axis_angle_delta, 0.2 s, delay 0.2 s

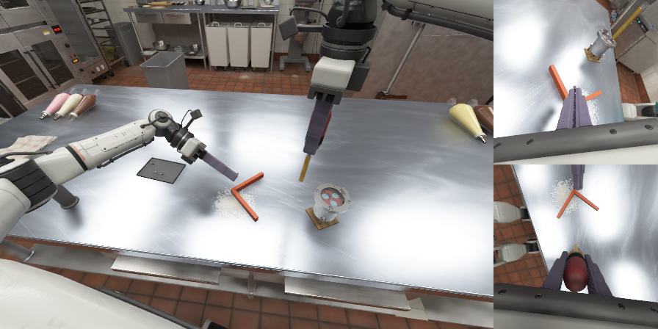R 492 -11 261, 0 0 -100, 99 -17 0, 36. L 505 187 68, 0 -82 -57, -71 -40 58, 2. Base. Head 18 45. Camera 147 25 509, 67 22 -71, 31 -95 0

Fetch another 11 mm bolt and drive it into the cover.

right position: 0.0 0.0 0.1; gripper: 2.6
left position: -0.7 -8.0 0.5; rotation: -0.47 -0.79 -0.40 29.1; gripper: 0.0
base: 0.0 0.0 0.0
